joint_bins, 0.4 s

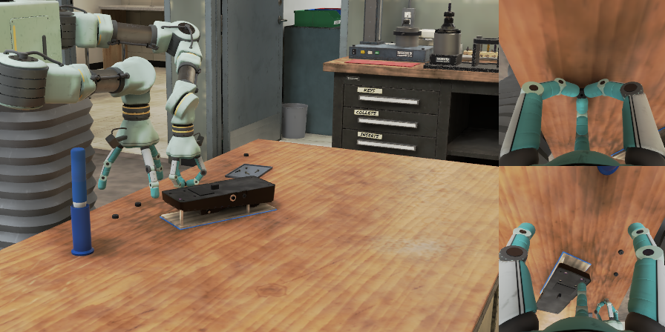R joints 81 36 -91 110 -132 104 80, 459 -148 124, 0 0 -100, -77 63 0, 142, tips 0 -82 147, 71 41 147, -71 41 147. L joints 85 46 -123 114 88 -69 -66, 401 247 0, 0 0 -100, 94 34 0, 10, tips 0 13 131, 12 -6 131, -11 -6 131. Torso joints 369. Base. Camera 1161 -1546 576, -29 92 -26, 95 30 0

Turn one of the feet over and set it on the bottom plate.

152 130 137 133 146 147 119 255 128 130 128 126 127 128 130 127 128 161 132 130 149 161 108 136 0 128 128 128 128 128 128 128 128 128 128 128 128 128
